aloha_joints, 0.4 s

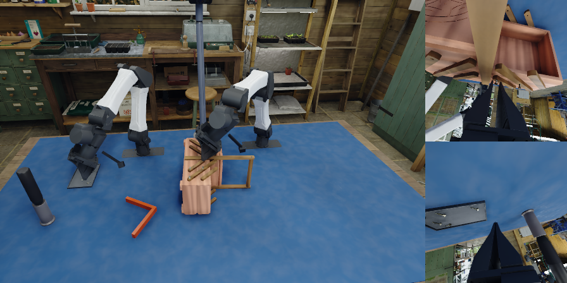R joints -33 -14 136 25 112 41, 292 -496 63, 22 -59 -77, 97 21 12, 1. L joints 39 24 68 62 56 -49, 365 -39 174, -8 -67 -74, 99 -12 0, 13. Camera 1113 -134 744, -82 14 -55, 15 99 2
[0.688, 0.417, 1.192, 1.076, 0.974, -0.859, 0.17, -0.579, -0.250, 2.370, 0.437, 1.953, 0.709, 0.02]

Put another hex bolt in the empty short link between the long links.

[0.688, 0.417, 1.154, 1.089, 0.975, -0.859, 0.17, -0.457, -0.340, 2.396, 0.305, 1.724, 0.506, 0.00]
